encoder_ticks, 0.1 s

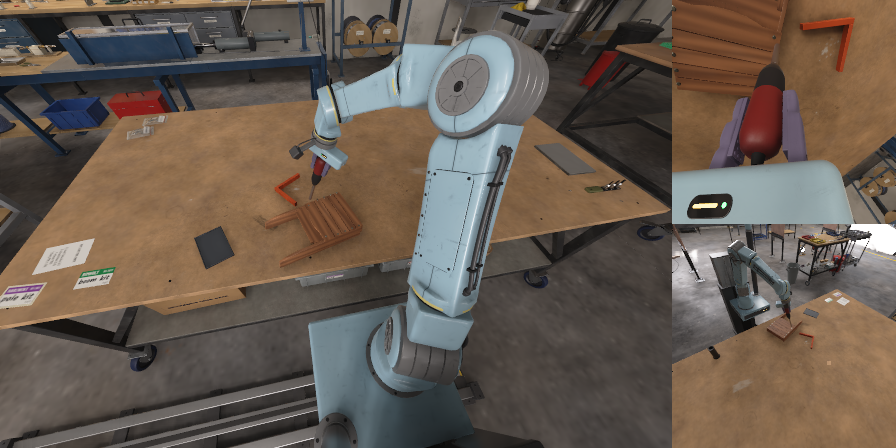R joints 23 26 43 101 -20 53 49, 562 124 251, 16 29 -95, 68 67 31, 30. Torso joints 457. Base. Camera 12 170 676, 60 -12 -79, -20 -98 0
2309,2349,2537,3196,1822,2656,2601,30,457,0,0,2048

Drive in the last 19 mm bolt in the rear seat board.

2211,2417,2483,3026,1668,2892,2593,0,456,0,0,2048
